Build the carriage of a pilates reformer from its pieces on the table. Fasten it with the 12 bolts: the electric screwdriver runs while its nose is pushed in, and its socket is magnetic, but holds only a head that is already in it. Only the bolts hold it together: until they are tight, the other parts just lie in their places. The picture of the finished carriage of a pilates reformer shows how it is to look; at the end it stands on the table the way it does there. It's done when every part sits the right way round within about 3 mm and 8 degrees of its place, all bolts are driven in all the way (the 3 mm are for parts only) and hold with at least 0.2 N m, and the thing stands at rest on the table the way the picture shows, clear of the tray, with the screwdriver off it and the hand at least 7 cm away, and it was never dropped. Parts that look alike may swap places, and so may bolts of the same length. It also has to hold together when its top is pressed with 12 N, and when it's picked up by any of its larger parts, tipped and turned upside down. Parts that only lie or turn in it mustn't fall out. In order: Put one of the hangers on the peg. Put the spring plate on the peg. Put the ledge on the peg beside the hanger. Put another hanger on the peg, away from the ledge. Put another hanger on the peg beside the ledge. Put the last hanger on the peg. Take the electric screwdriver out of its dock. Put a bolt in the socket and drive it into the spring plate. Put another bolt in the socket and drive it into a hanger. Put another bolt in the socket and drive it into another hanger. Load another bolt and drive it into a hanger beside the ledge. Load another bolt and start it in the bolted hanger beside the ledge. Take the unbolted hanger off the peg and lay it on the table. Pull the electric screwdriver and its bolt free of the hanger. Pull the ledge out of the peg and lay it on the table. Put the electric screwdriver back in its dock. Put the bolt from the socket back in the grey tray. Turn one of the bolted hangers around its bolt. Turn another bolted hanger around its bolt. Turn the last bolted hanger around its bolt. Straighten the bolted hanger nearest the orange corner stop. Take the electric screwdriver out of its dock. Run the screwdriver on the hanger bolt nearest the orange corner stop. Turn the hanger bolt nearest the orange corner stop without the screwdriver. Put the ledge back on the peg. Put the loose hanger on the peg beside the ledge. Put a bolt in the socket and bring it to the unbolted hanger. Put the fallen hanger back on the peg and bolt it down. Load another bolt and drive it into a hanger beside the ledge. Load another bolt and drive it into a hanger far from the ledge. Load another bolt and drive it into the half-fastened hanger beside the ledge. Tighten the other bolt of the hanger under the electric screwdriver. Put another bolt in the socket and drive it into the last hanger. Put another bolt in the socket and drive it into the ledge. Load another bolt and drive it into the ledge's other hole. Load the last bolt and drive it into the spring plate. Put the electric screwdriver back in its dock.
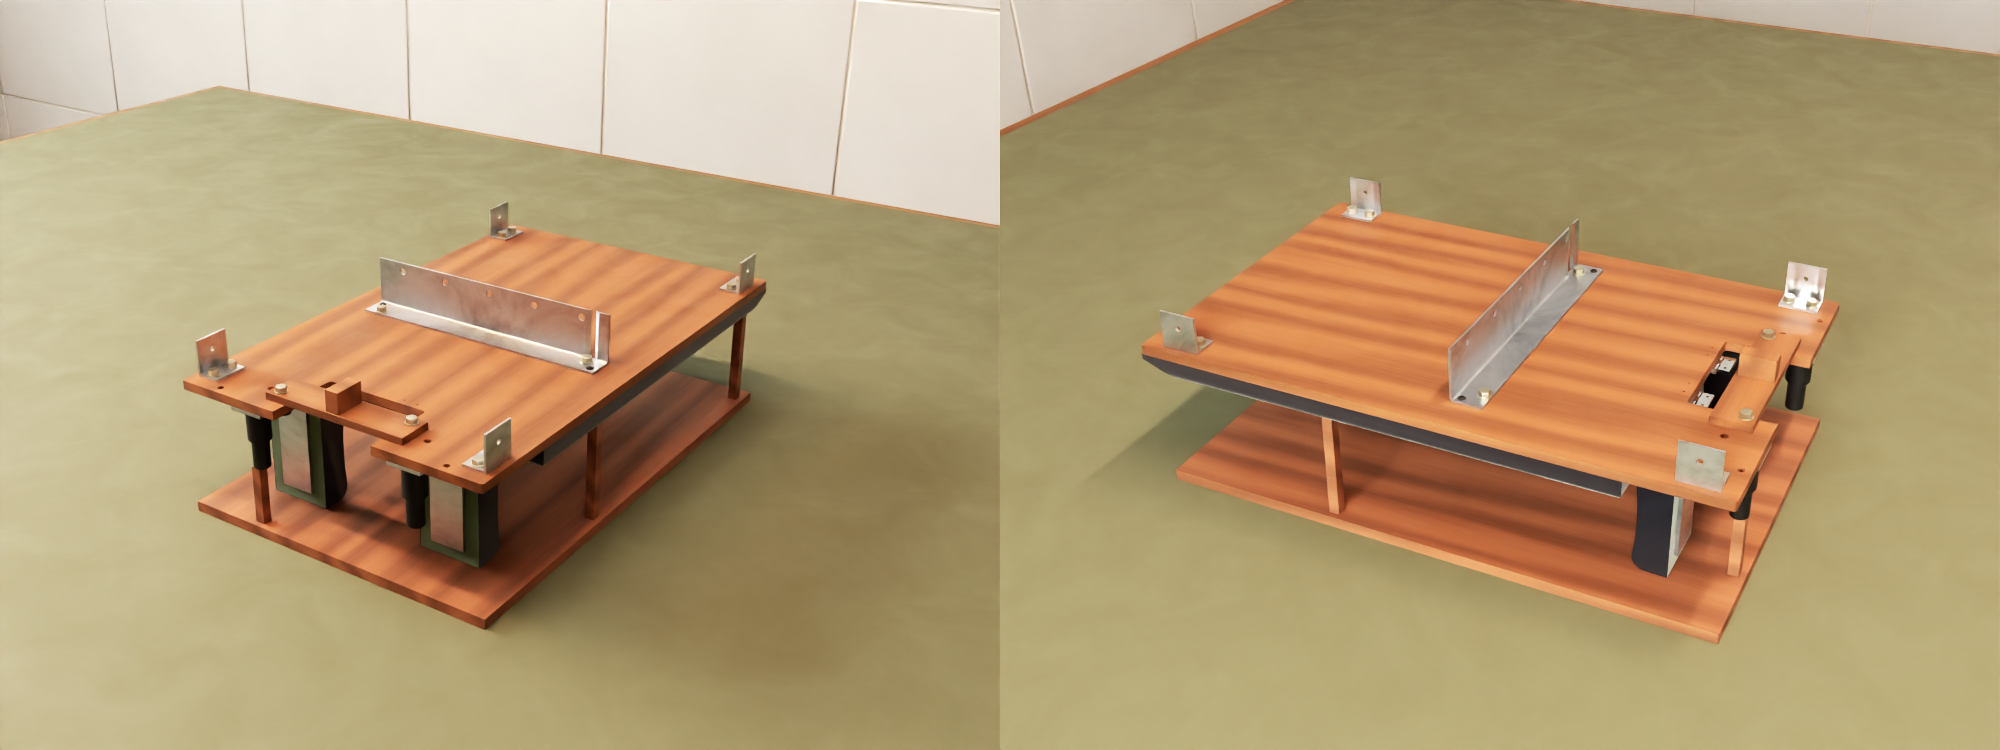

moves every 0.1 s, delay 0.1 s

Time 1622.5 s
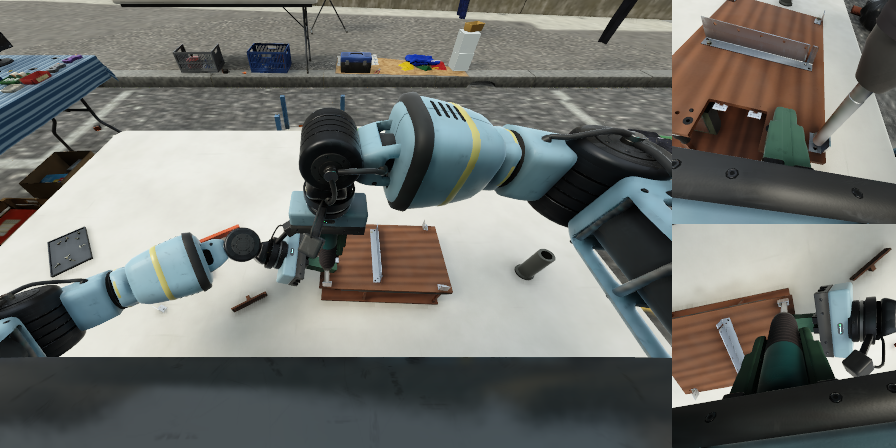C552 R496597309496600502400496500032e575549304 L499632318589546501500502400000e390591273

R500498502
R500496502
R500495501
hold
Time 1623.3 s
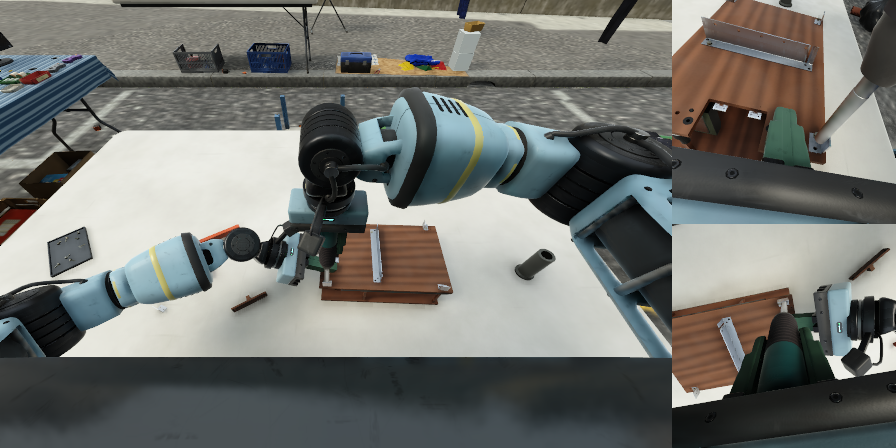C552 R496595309496600501400496500032e575548304 L499632318589546501500502400000e390591273

hold
hold
hold
hold
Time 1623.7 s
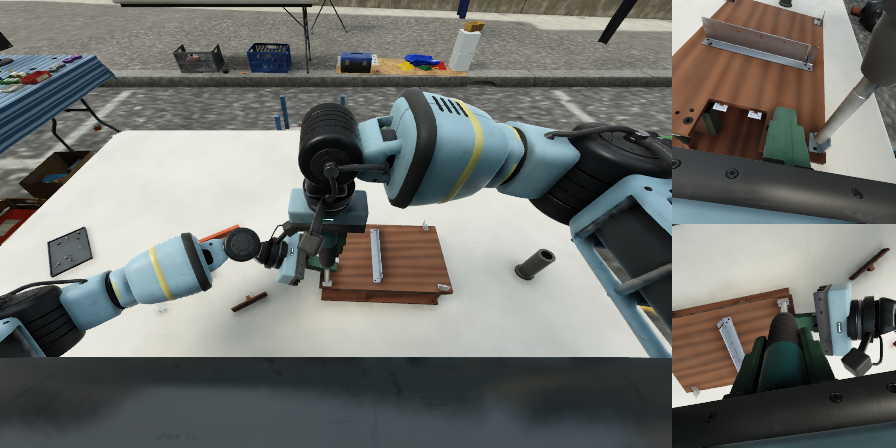C552 R496595309496600501400496500032e575548304 L499632318589546501500502400000e390591273

hold
hold
hold
hold
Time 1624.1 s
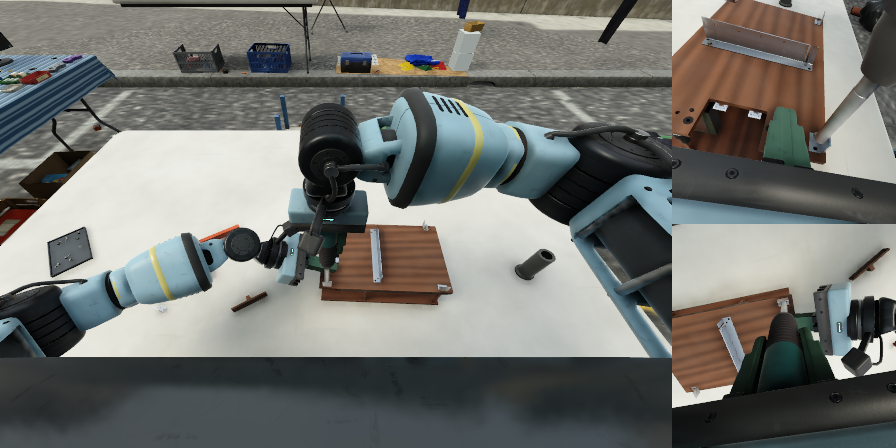C552 R496595309496600501400496500032e575548304 L499632318589546501500502400000e390591273

hold
hold
R499497501 L497516497
R498494500500500499500 L497513497
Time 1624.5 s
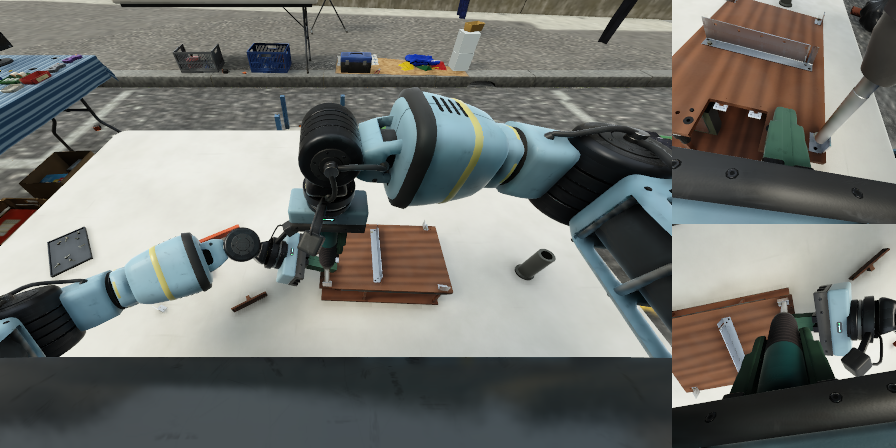C552 R496595308496600501400496500032e575548304 L499632318589546501500502400000e390591273

R497492499 L498509498
R497491498500500498500 L498505498
R497491498 L498501498e498492505
R497492498500500498500 L499497499
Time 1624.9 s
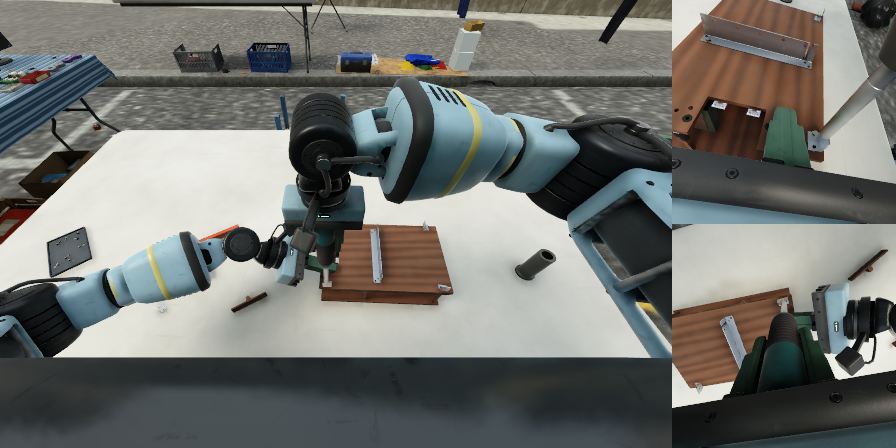C552 R494591307498600502400498500032e572545304 L499631317587549500500501400000e389589273

R497492497 L500494500
R497492497500500499500 L500493499
R498495498500500499500
L500499500
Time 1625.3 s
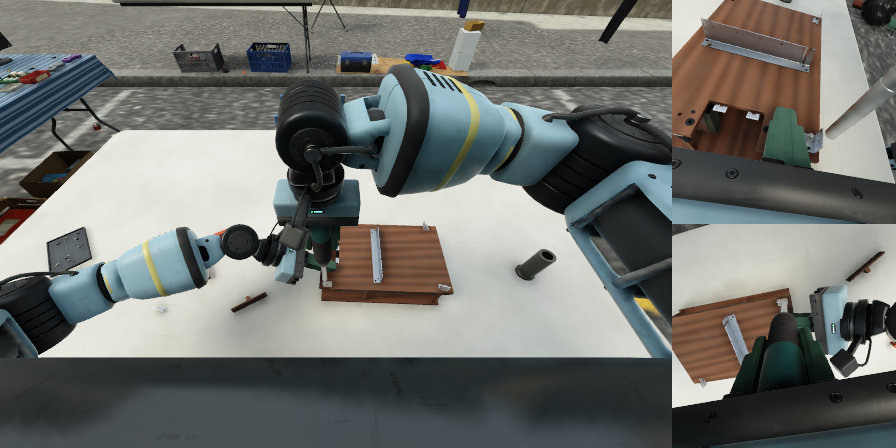C552 R493590306501600502400501499032e569544304 L498630316587550501500501400000e388588273

L500501500
hold
hold
hold
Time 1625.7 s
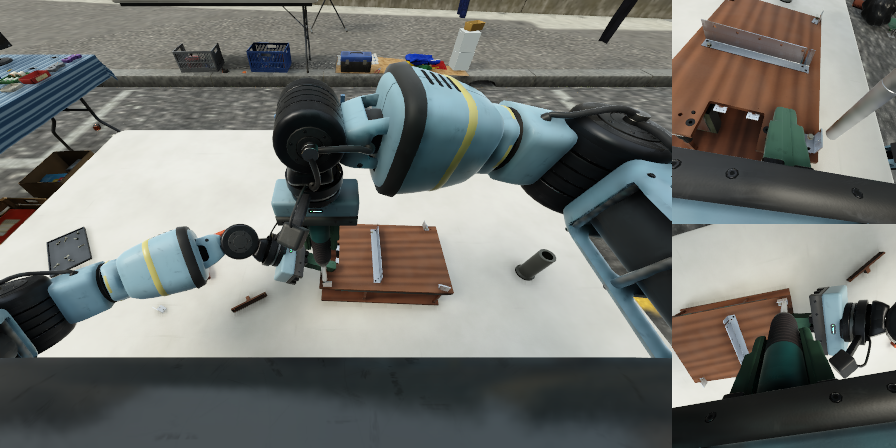C552 R493590306501600502400501499032e569544304 L498630317587550501500501400000e388588273

hold
hold
hold
hold
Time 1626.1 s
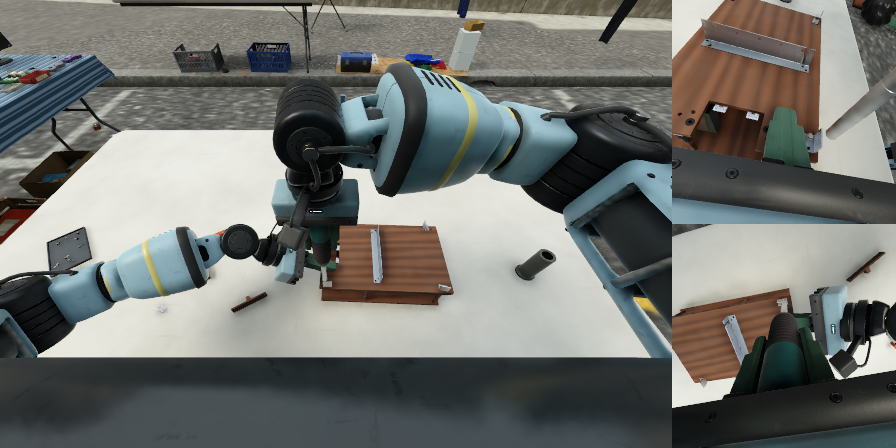C552 R493590306501600502400501499032e569545304 L498630317587550501500501400000e388588273

hold
hold
hold
hold
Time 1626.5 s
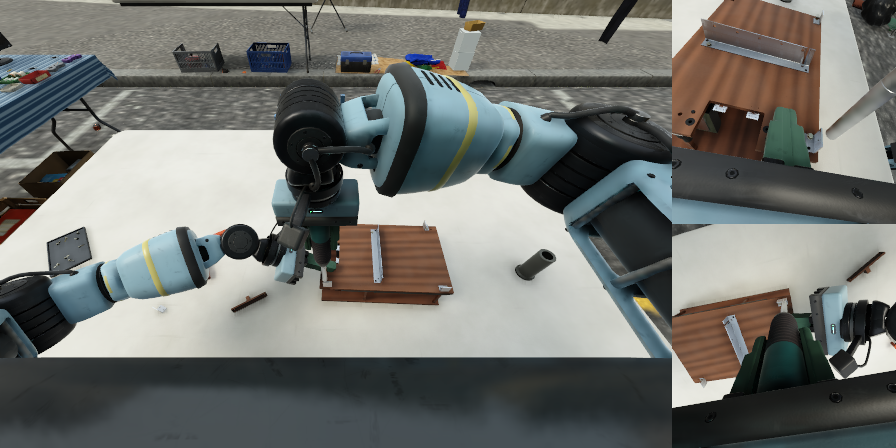C552 R493590306501600502400501499032e569545304 L498630317587550501500501400000e388588273

hold
hold
hold
hold
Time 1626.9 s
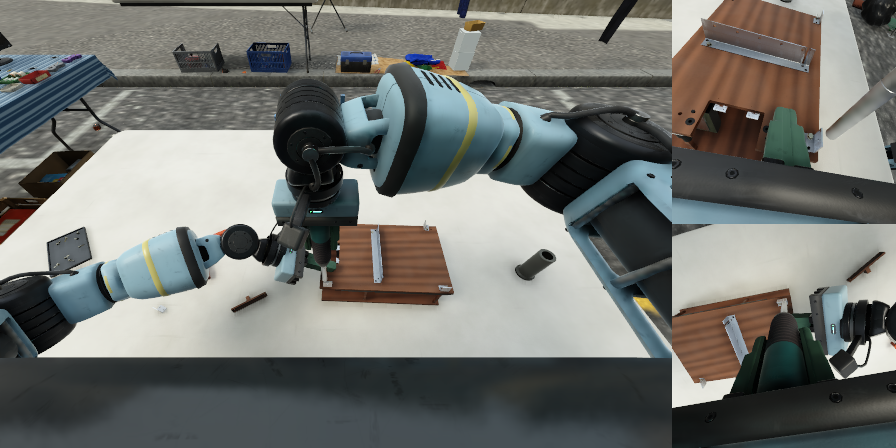C552 R493590306501600502400501499032e569545304 L498631317587550500500501400000e388588273

hold
hold
hold
L500500500
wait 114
L497498500
L492496500
L483493500501501501500
L476490499502501503540
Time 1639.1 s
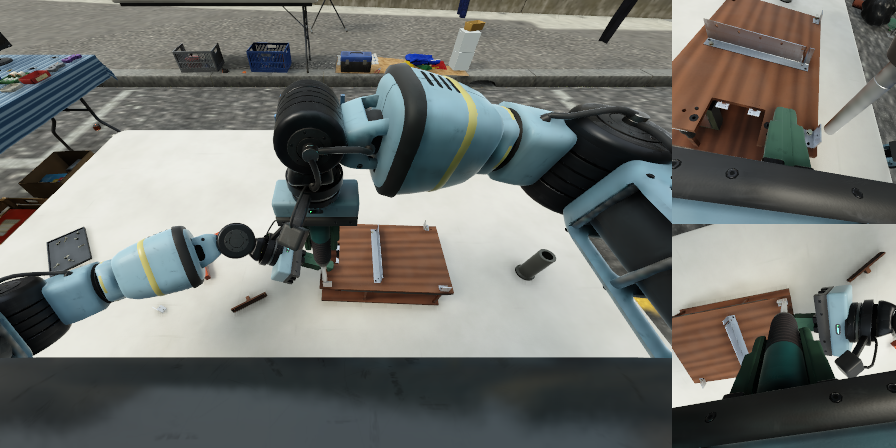C552 R493590306501600501400501499032e569545304 L494629316586550500500501400000e385587272

L469492496507504509540
L464498491512509517540
L464505488514513523537
L466509486515515526500
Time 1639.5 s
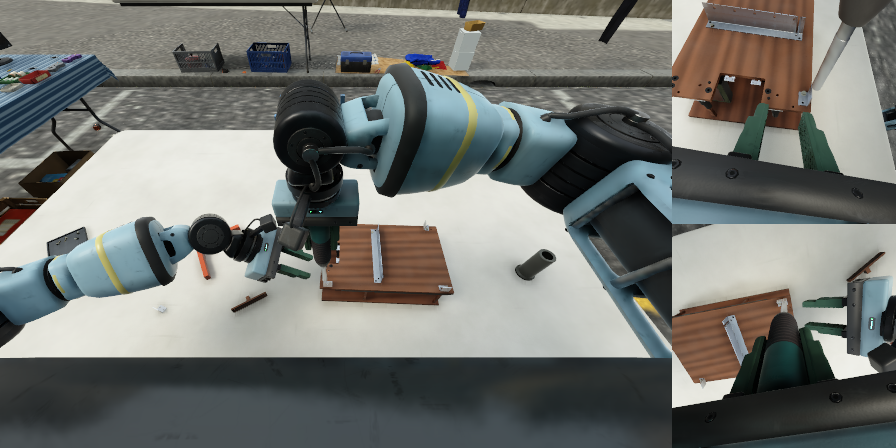C552 R493590306501600502400501499032e569545305 L478628313570572500483517403055e377577270

L468510486514517527500e495477507
L469510486513519528500
L468510486511520528500
L467510484509521527500
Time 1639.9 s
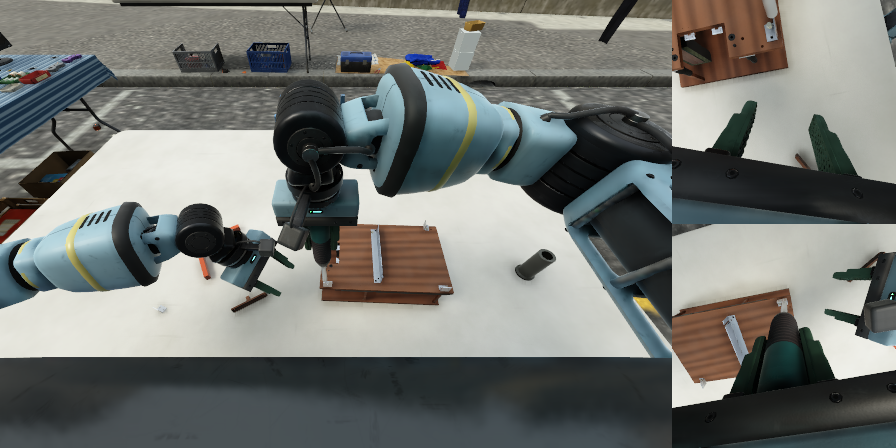C552 R493589306501600501400501500032e570543304 L467631308540591500453521414056e376568274

L467511484506521526500
L467513484504520525500
L472516487502516520500e506496508
L480520490500511513500
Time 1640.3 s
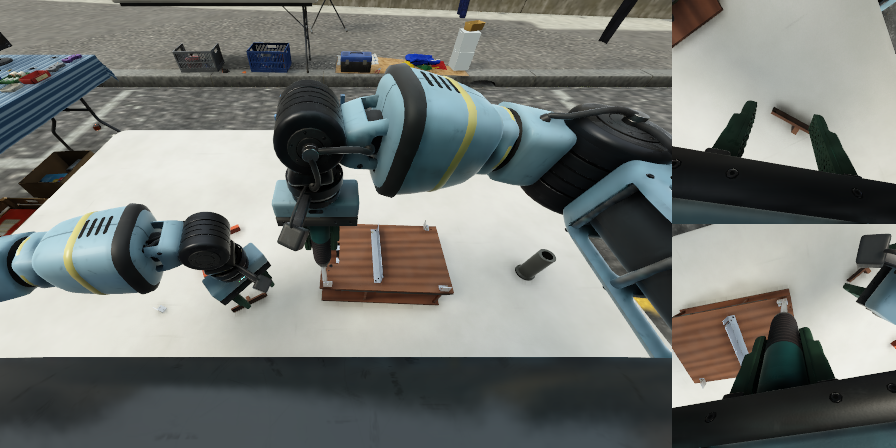C552 R493589306501600501400501500032e570543304 L453636301507600501427506432056e378565277

L489518494500506507500
L495513497
L499507499500500501500
L501504499
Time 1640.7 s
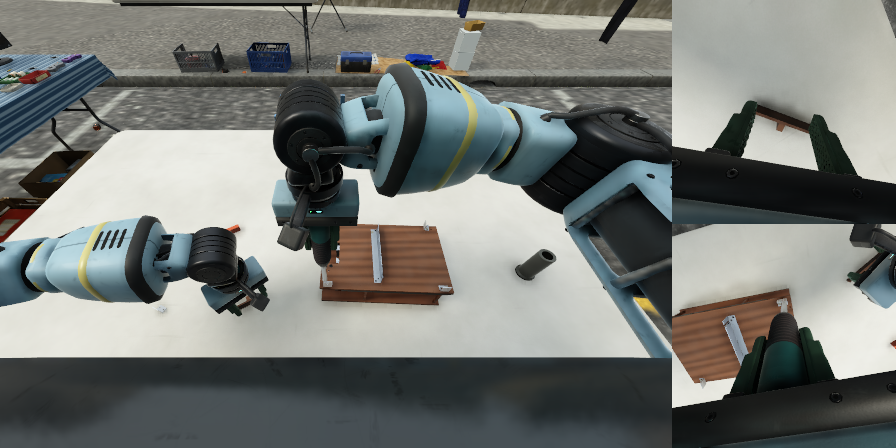C552 R493590306501600502400501499032e569545304 L449644299501600500424501436056e378568276

hold
hold
hold
hold
L500500500
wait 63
R500499502
R499500504
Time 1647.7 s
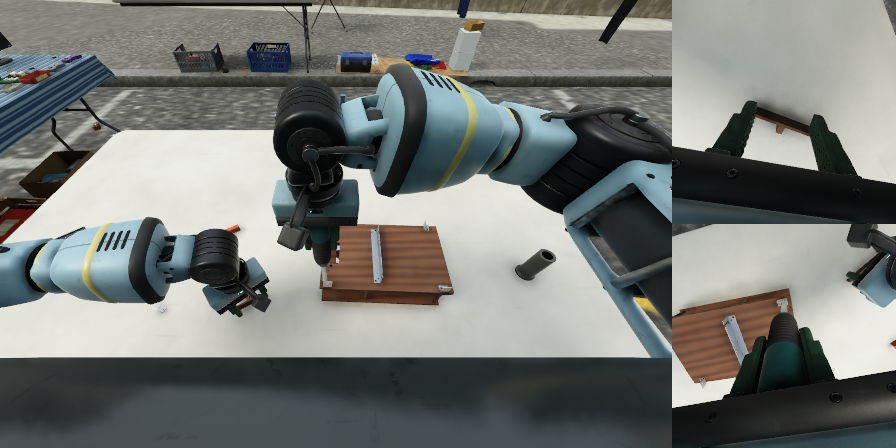C552 R493590307501600502400501499032e569545304 L449644299501600500424501436056e378569276

R499501505500500499500
R500501505
R500502503
R500504501
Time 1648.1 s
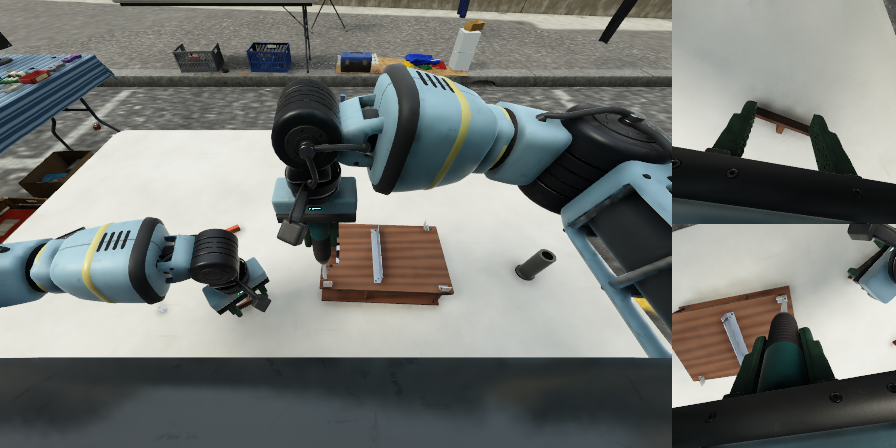C552 R492591308502600501400502499032e568545305 L449644299501600500424501436056e378569276

R500505500
R500504500
R500504500
R500504499
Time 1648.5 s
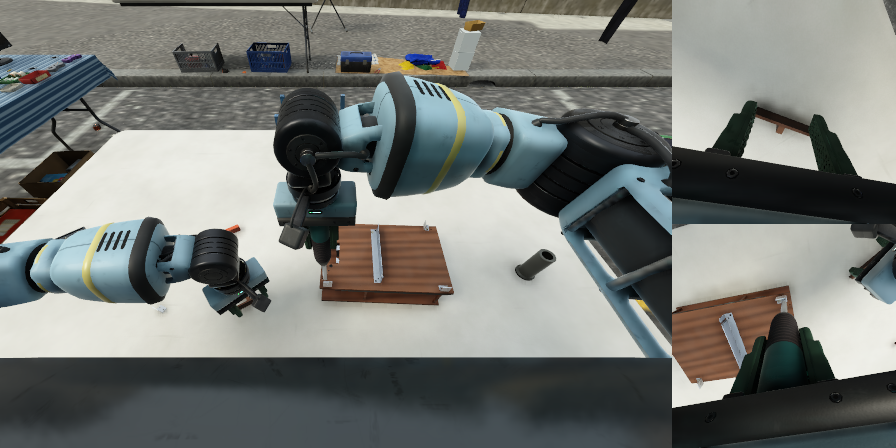C552 R492594308502600502400502499032e568546305 L449644299501600500424501436056e378569276

R500504499
R500504499
R500504499
R500504500
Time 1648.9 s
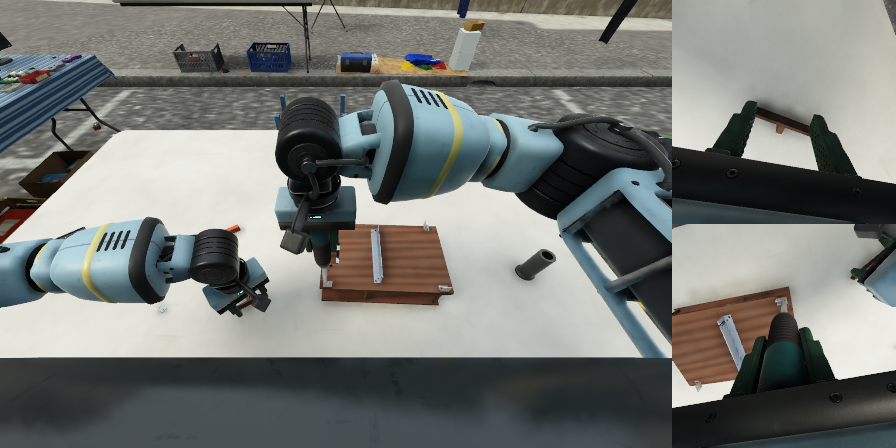C552 R492596308502600501400502499032e568548305 L449644299501600500424501436056e378569276

R500503500
R500502500
R500501500
R500501500
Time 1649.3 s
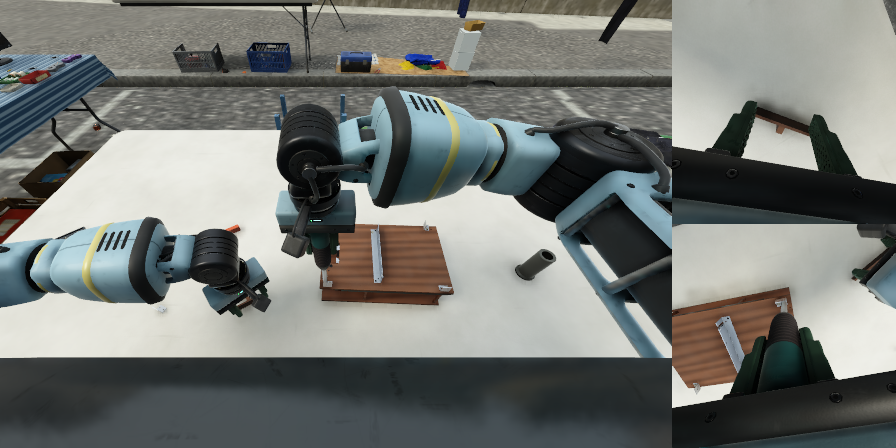C552 R492597308502600501400502499032e568548304 L449644299501600500424501436056e378569276

R500501500
hold
R500500500
R500501500
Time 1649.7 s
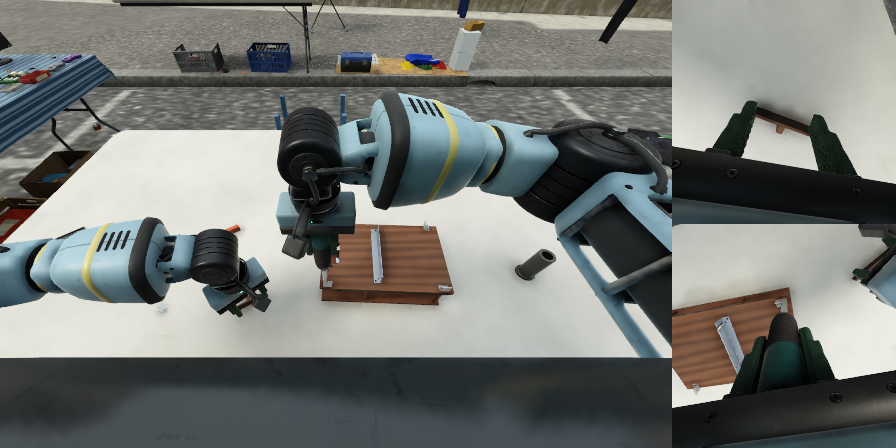C552 R492598308502600501400502499032e569549304 L449644299501600500424501436056e378569276

hold
R500500499
R500501499
hold
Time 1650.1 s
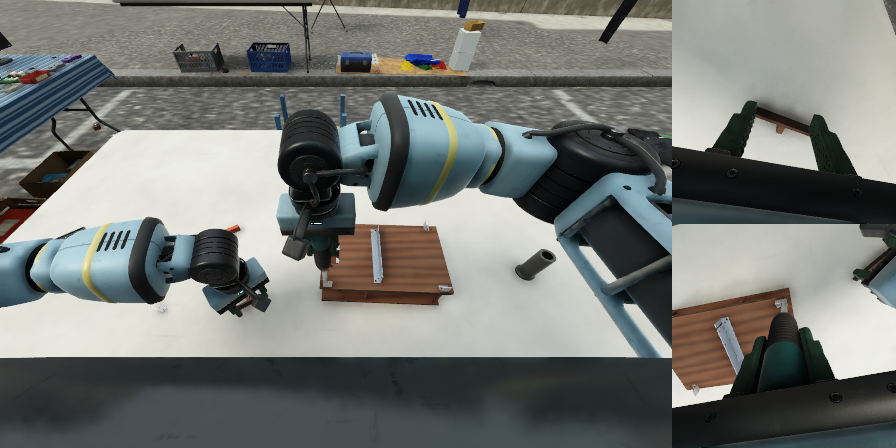C552 R492599308502600502400502499032e569549304 L449644299501600500424501436056e378569276

R500501500
hold
R500500500
R500499500
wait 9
R500497500
R500495500
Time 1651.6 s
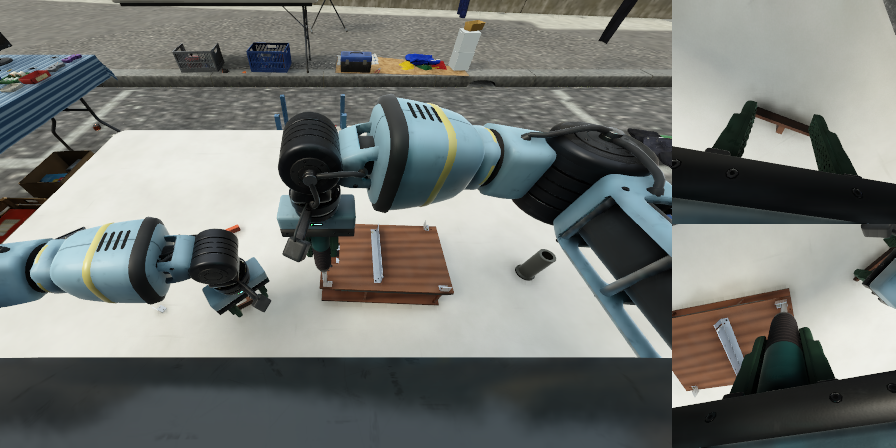C552 R492599308502600501400502499032e569549304 L449644299501600500424501436056e378569276

R500493500500500499500
R501494500
R501495500
R502497500
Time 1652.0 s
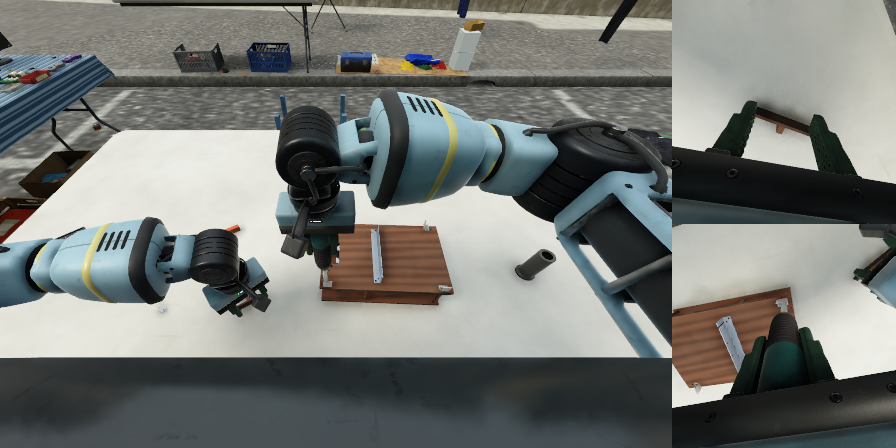C552 R493597308503600501400503499032e568548305 L449644299501600500424501436056e378569276

R503497500
R504498500
R504499500
R504500499
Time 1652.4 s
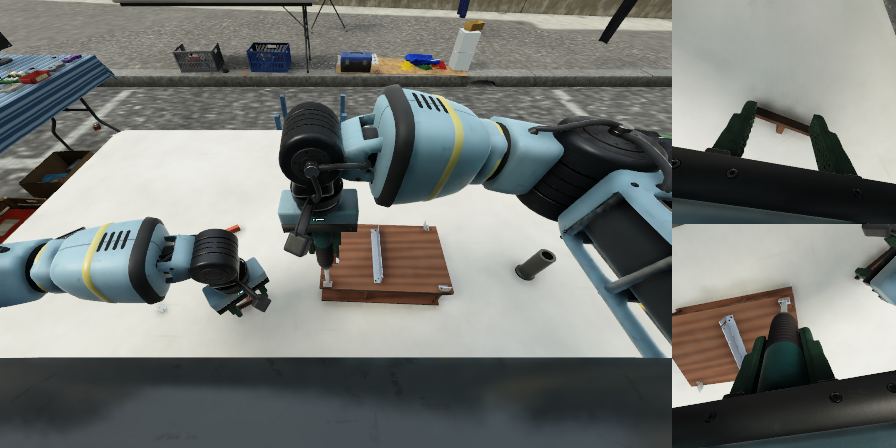C552 R494597308502600501400502499032e570548304 L449644299501600500424501436056e378569276

hold
R501500500
hold
R500501500
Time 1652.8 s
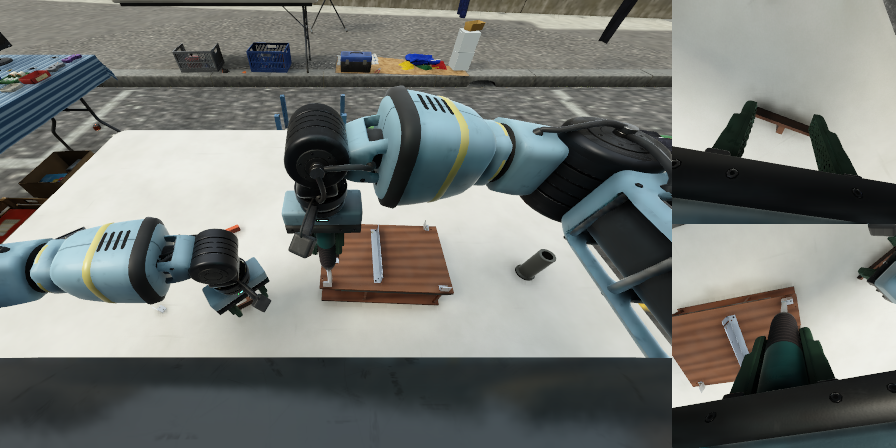C552 R495597308502600501400502499032e570548304 L449644299501600500424501436056e378569276

R500501500
R500501500
R500500500
R500501500
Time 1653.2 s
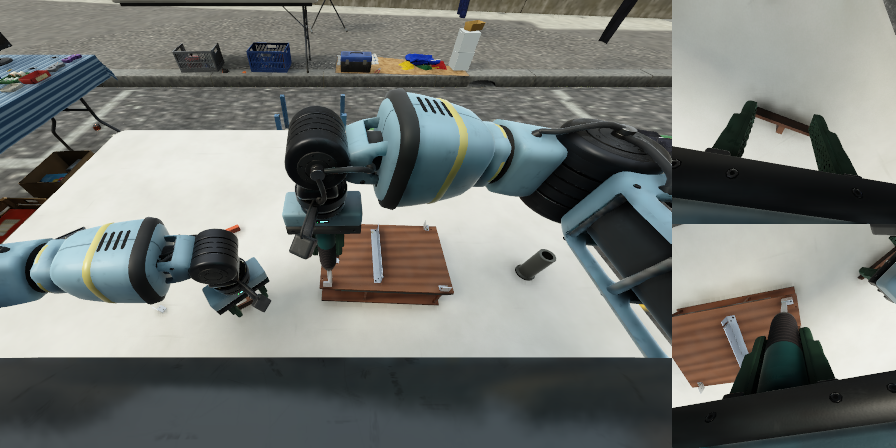C552 R495598308502600501400502499032e571549304 L449644299501600500424501436056e378569276

hold
R500499500
hold
hold
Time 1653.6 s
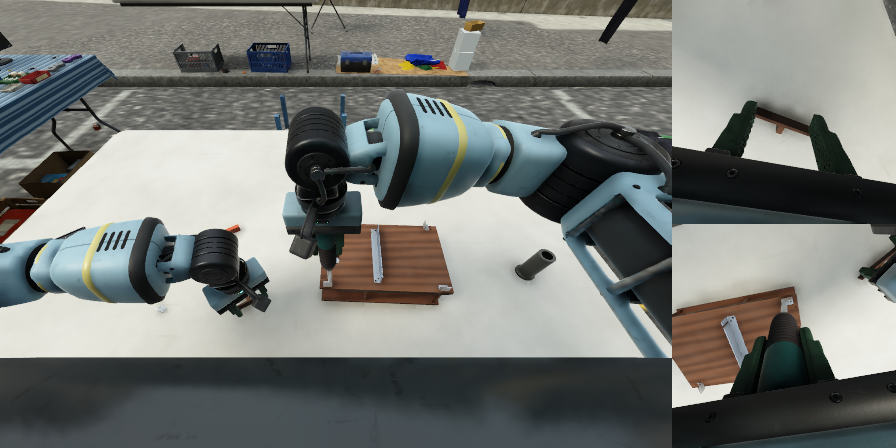C552 R496596308502600501400502500032e571547304 L450642300501600500423501436056e379567277

hold
hold
hold
hold
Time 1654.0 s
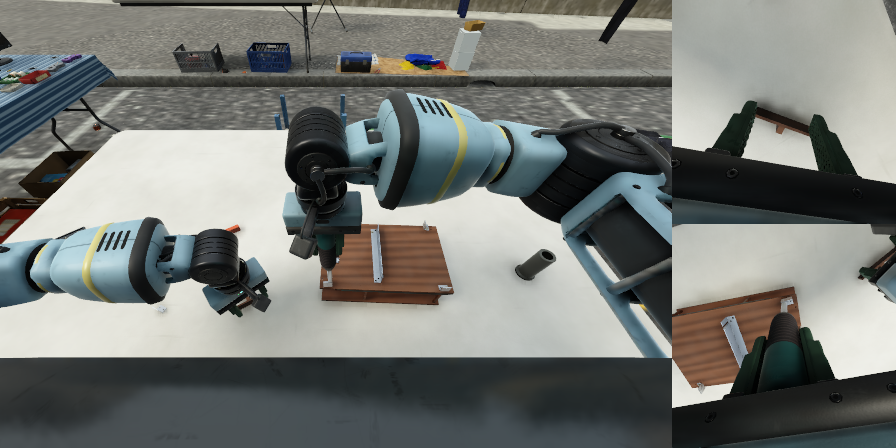C552 R495598308502600501400502499032e571549304 L449644299501600500424501436056e378569276

hold
hold
hold
hold
